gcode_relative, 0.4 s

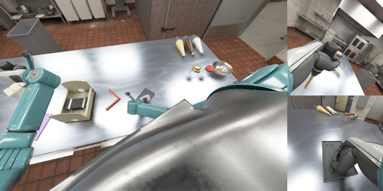R 397 -226 -2, 49 -9 -87, -18 -98 0, 0, tips 18 40 105, 19 54 107, 7 45 64. L 695 265 343, 97 6 -24, 5 -100 -6, 0, tips 15 -44 122, 21 -48 125, 5 -41 121. Base. Head -33 60. Camera 101 -36 659, 41 -27 -87, -55 -84 0

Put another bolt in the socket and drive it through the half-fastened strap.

T1 G91 G1 X-0.4 Y0.2 Z12.9 A0.0 B0.0 C0.0 S0.1
T1 M100 (index) -0.1 -1.3 -0.3
